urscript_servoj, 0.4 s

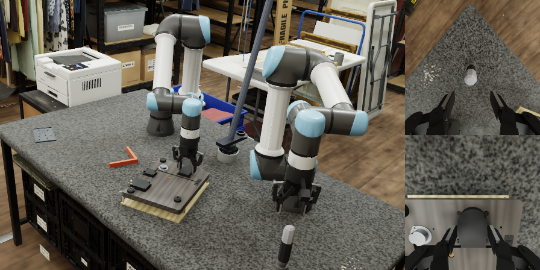R joints 46 14 115 128 90 24, 317 34 87, 0 0 -100, -37 93 0, 55. L joints -42 -2 99 97 90 3, 500 634 301, 0 0 -100, 71 -71 0, 63. Camera 1482 1122 1032, -67 -59 -44, -69 72 9
servoj([0.7962, 0.2471, 2.0048, 2.2371, 1.5720, 0.4217]) # right
rq_move(91) # right
servoj([-0.7302, -0.0385, 1.7298, 1.6923, 1.5670, 0.0531]) # left
rq_move(68) # left

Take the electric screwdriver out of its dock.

servoj([-0.7315, -0.0300, 1.7531, 1.7241, 1.5670, 0.0692]) # left
rq_move(91) # left
